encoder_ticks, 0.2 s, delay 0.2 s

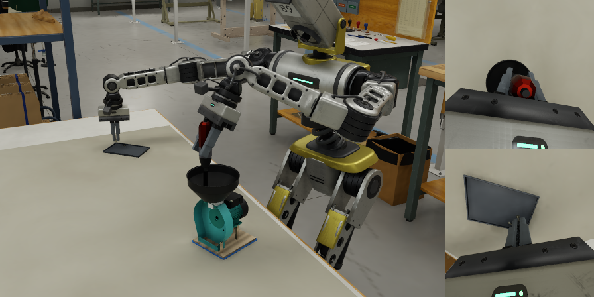R joints 52 71 -51 47 80 -84 94, 386 -651 45, 0 0 -100, 84 -54 0, 3. L joints 91 24 -70 86 68 -89 43, 572 74 271, 47 -12 -87, -26 -97 -1, 30. Torso joints 352. Base. Camera 1278 920 724, -62 -68 -38, -74 67 1
2635,2858,1470,2579,2957,1095,3121,3,3078,2324,1249,3026,2824,1030,2539,30,352,0,0,2048

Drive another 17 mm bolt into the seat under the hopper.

2637,2856,1470,2576,2955,1094,3120,6,3074,2324,1248,3024,2824,1033,2538,0,352,0,0,2048
